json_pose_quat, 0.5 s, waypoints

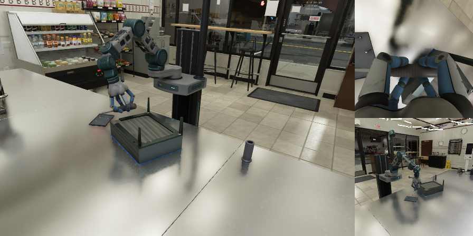R 594 73 863, -23 22 -95, 33 93 13, 41, tips 0 -31 155, 30 0 155, 0 29 155, -30 0 155. Base. Camera 1423 970 1358, -76 -50 -41, -57 82 5
{"arm": {"position": [0.594, 0.073, 0.863], "rotation": [0.134, -0.159, -0.974, -0.091], "gripper": 0.041, "thumb": [0.000, -0.031, 0.155], "index": [0.030, 0.000, 0.155], "middle": [0.000, 0.029, 0.155], "ring": [-0.030, 0.000, 0.155]}, "base": [0.000, 0.000, 0.000]}

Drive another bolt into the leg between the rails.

{"arm": {"position": [0.648, 0.149, 0.947], "rotation": [0.004, -0.333, -0.915, -0.228], "gripper": 0.026, "thumb": [0.001, -0.011, 0.147], "index": [-0.002, 0.000, 0.138], "middle": [0.006, -0.003, 0.137], "ring": [0.000, -0.001, 0.139]}}
